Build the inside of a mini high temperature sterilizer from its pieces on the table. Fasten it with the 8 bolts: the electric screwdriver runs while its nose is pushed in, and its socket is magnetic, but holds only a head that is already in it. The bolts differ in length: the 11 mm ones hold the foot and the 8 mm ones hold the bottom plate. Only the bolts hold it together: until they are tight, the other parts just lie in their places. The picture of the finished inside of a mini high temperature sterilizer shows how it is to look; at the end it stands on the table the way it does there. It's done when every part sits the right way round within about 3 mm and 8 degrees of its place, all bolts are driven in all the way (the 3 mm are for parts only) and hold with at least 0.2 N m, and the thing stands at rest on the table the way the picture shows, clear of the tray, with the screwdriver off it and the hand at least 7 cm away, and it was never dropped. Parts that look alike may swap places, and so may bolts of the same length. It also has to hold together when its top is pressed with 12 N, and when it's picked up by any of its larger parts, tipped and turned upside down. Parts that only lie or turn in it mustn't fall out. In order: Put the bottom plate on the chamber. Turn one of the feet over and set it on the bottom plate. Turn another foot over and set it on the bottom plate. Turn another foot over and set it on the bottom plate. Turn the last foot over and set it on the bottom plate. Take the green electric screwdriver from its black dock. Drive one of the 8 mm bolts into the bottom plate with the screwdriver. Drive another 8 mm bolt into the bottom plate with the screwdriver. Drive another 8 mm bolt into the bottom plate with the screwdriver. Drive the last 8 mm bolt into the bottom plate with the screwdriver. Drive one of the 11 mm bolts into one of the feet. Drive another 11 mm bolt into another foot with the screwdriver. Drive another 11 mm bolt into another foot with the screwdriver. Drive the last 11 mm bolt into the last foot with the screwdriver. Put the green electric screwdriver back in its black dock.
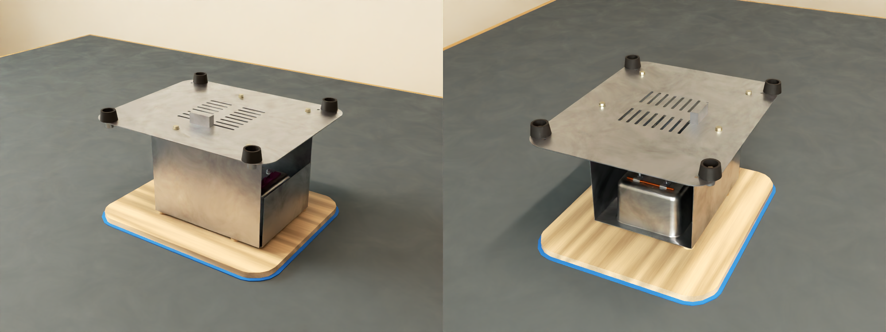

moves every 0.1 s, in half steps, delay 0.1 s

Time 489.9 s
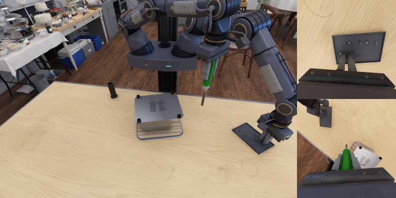C541 R549585371500600500420500440027e505535436 L618664349500600500473500596002e588551398

hold
hold
hold
hold
hold
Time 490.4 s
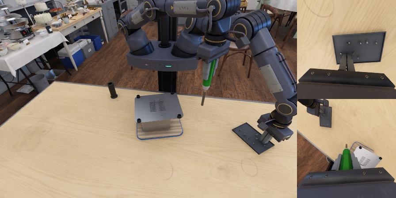C541 R549585371500600500420500440027e505535436 L618664349500600500473500596002e588551398

hold
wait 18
L499492502
L497482503
L487464506500502506500
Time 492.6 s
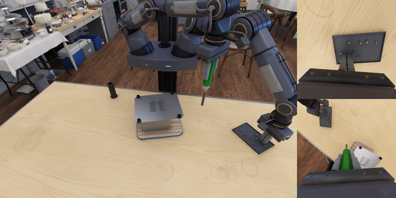C541 R549585371500600500420500440027e505535436 L618663349500600501473499596002e588550398

L470454510502506516500
L441452518504512530500
L415460530507518542500
L400464536508520552500
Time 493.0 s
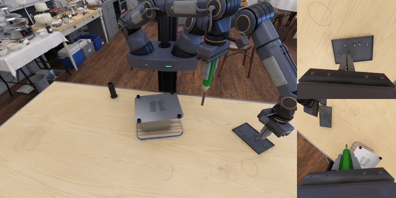C541 R549585371500600500420500440027e505535436 L607654352481598504481493598002e591543401

L394466538507520556500
L394464536505520557500
L390462539504522559500
L392460538502520560500
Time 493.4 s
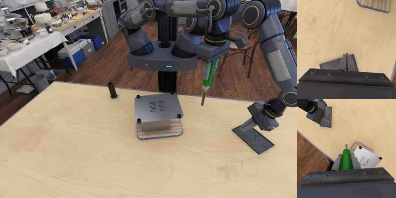C541 R549585371500600500420500440027e505535436 L588648359451586512498485599002e597542404

L394460538500518560500
L392460538498516561500
L394460538498514561500
L400460536498510559500
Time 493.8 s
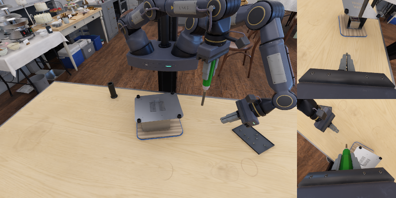C541 R549585371500600500420500440027e505535436 L567640366422559520516489598002e602547406

L407462532497508555500
L426468527495506543500
L453478517495504528500
L477488508497502513500
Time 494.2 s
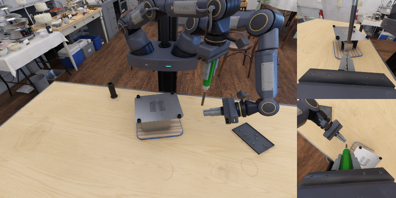C541 R549585371500600500420500440027e505535436 L550633371408530524524499597002e605553406

hold
hold
hold
hold
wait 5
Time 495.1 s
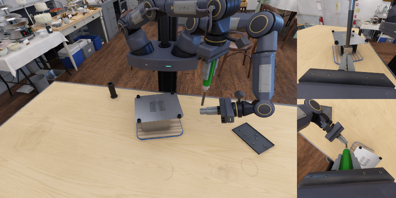C541 R549585371500600500420500440027e505535436 L548633372407526524525500597002e605554405

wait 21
R495506505
R493518506
R493524506
R497520505
R497514505
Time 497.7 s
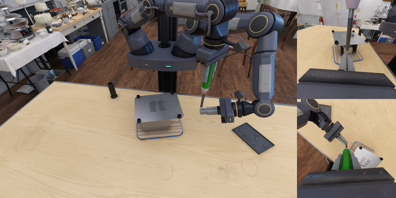C541 R549589371500600500420500440027e504533437 L548633372407526524525500597002e605554405

R497510505
R497504503
R496502501
R499500502
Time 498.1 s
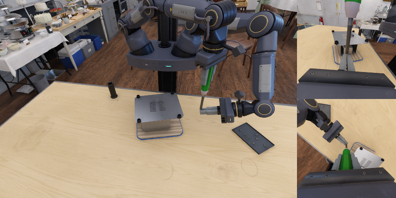C541 R549591371500600500420500440027e504533437 L548633372407527524525500597002e605554405

R501500504
R502498506
R498498509
R494498508
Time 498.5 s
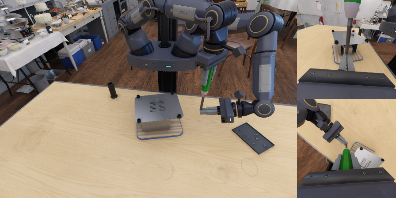C541 R549592371500600500420500440027e504532437 L548633372407527524525500597002e605554405

R493498504 L499496502
R494498502500522500500
R498500501500550500500 L501496502501500502500
R499498502500570500500
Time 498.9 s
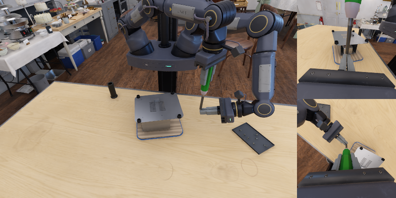C541 R548592372500600500415500448027e504532437 L548633372407527524525500597002e605554405

R499498502498576501500
R497498503498576501500
R497496503498576501500
R497496503500576500500
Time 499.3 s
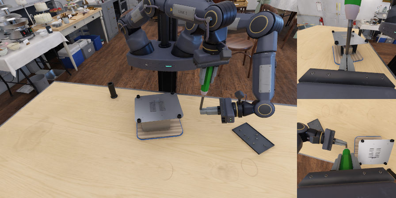C541 R548592371500600500400500499027e505532437 L548632372406526524525500597001e605554405

R497496503498574501500
R497498503498532501500
R497498503498474501500
R497498503498436501500
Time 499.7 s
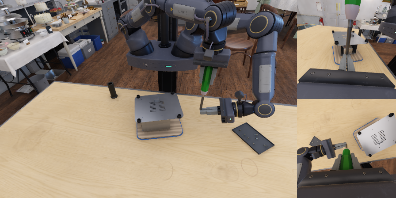C541 R548592371500600500405500532027e505532438 L548632372406526524525500597002e605554405

R499498502498426501500
R499498502498444501500
hold
hold
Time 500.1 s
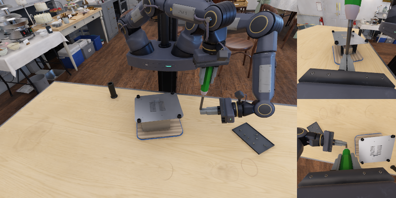C541 R548592371500600500401500489027e504532437 L548633372406526524525500597001e605554405

R497498503498500501500
hold
hold
hold
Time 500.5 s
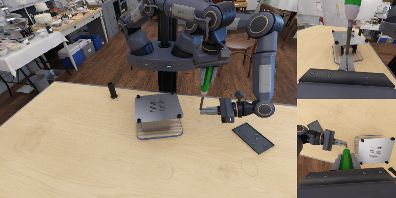C541 R548592372500600500401500489027e504532437 L548633372406526524525500597002e605554405

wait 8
L499498502500500500515
L499498502500500500506
R499496502
R497492503
R499486502500500500500
R499476502
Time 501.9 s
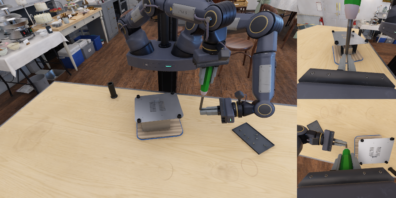C541 R548591371500600499401500489027e504532437 L548632372406526524525500597005e605554405

R499470502
R497470505
R495478505
R497486505
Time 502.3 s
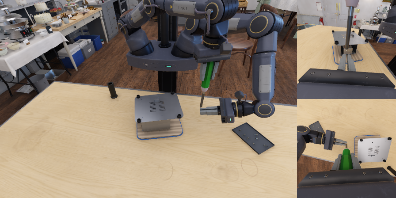C541 R548586371500600499401500489027e504532437 L548633372406526524525500597005e605554405

hold
hold
hold
hold
hold
